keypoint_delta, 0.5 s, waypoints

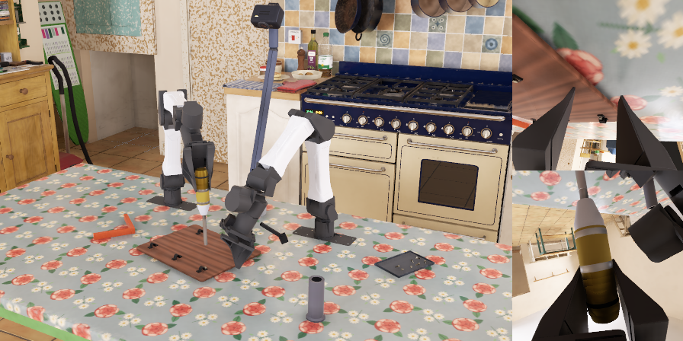R -151 586 1602, 26 46 -85, 96 -2 28, 36. L -56 818 1621, -50 86 -3, 8 2 -100, 56. Camera 1600, 0 32 95, 100 1 0

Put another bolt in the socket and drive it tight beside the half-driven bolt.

R490476583533484498512480500 L503470499502501504502502491
